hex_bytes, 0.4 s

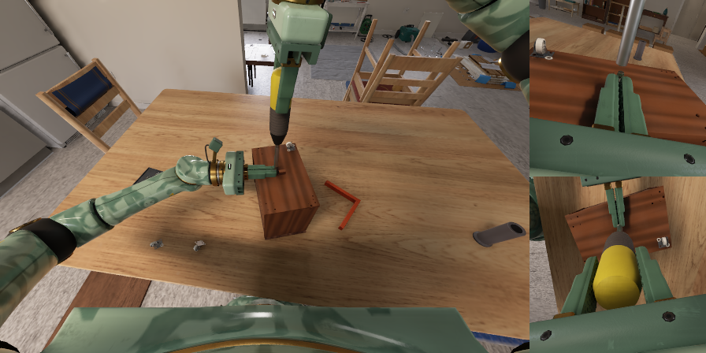R 26 165 287, -9 100 -2, -13 0 99, 37. L 18 368 284, 100 3 5, 5 0 -100, 2. Base. Head 0 54. Camera 562, 0 81 59, 100 0 0

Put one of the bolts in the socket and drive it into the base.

805807867800800800FFF800800800800800800F71800800800800800
